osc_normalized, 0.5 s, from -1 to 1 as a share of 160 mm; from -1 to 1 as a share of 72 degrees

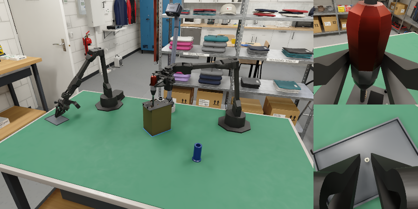R 365 -705 790, 48 -37 -80, -61 -79 0, 13. L 321 -15 1082, 88 -39 -28, -40 -92 2, 33. Camera 1341 318 1507, -85 -26 -45, -29 96 0

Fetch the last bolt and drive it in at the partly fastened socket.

[0.037, -0.015, -0.043, -0.021, -0.032, -0.001, 0.59, 0.001, -0.002, 0.000, 0.000, 0.000, 0.000, 0.32]
